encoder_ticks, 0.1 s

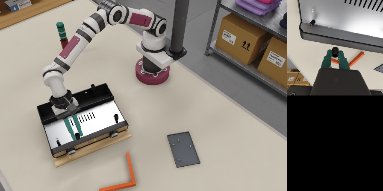R joints -7 49 69 4 69 75, 514 147 134, 5 34 -94, -99 15 0, 16. Camera 692 695 970, -44 -48 -76, -75 66 1
1966,2600,2837,2096,2833,2904,16

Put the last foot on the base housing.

2020,2653,2720,2054,2904,2901,10
